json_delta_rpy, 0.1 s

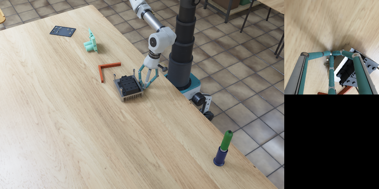R 450 234 14, 23 -5 -97, 96 -17 23, 6, tips 0 -11 199, 8 4 198, -7 4 198. Base. Camera 1088 1191 1141, -38 -58 -72, -84 54 1

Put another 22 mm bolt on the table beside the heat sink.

{"arm": {"grip": 0.04, "thumb": {"thumb_x": 0.0, "thumb_y": -2.0, "thumb_z": -0.1}, "index": {"index_x": 2.0, "index_y": 0.2, "index_z": 0.0}, "middle": {"middle_x": -2.1, "middle_y": 0.1, "middle_z": -0.1}}}
